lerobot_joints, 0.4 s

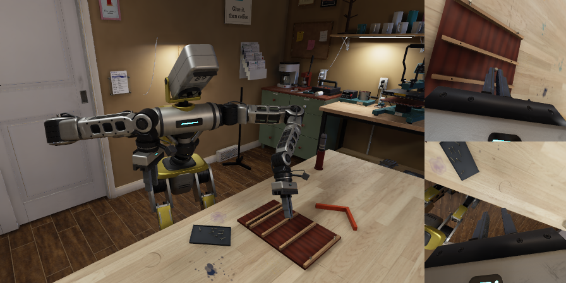R joints 109 56 -91 114 -74 99 9, 384 -225 255, 0 0 -100, 77 -64 0, 27. L joints 93 64 -117 115 -131 41 -88, 492 249 73, 57 -17 -80, 25 -90 37, 6. Torso joints 359. Base. Camera 1121 -346 679, -85 38 -36, 41 91 0
{"right_j1.pos": 109.4, "right_j2.pos": 56.0, "right_j3.pos": -91.2, "right_j4.pos": 114.1, "right_j5.pos": -74.0, "right_j6.pos": 99.2, "right_j7.pos": 8.6, "right_grip.pos": 25, "left_j1.pos": 93.5, "left_j2.pos": 64.3, "left_j3.pos": -117.0, "left_j4.pos": 115.1, "left_j5.pos": -130.7, "left_j6.pos": 41.3, "left_j7.pos": -87.5, "left_grip.pos": 6, "t1.pos": 358.7, "forward.pos": 0.0, "left.pos": 0.0, "turn_left.pos": 0.0}

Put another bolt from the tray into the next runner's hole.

{"right_j1.pos": 109.5, "right_j2.pos": 56.0, "right_j3.pos": -91.2, "right_j4.pos": 114.0, "right_j5.pos": -73.9, "right_j6.pos": 99.3, "right_j7.pos": 8.6, "right_grip.pos": 25, "left_j1.pos": 94.1, "left_j2.pos": 69.1, "left_j3.pos": -120.6, "left_j4.pos": 111.6, "left_j5.pos": -143.2, "left_j6.pos": 39.9, "left_j7.pos": -105.3, "left_grip.pos": 0, "t1.pos": 358.3, "forward.pos": 0.1, "left.pos": 0.0, "turn_left.pos": 0.0}
